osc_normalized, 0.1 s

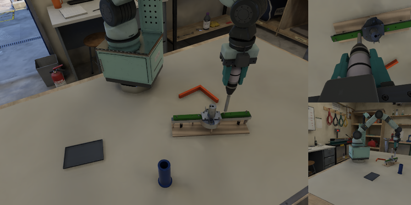R 206 463 246, 0 0 -100, 32 -95 0, 37. Camera 799 422 670, -68 -28 -68, -32 94 -7

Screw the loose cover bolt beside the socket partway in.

[-0.004, 0.004, -0.002, 0.000, 0.000, 0.000, 0.43]
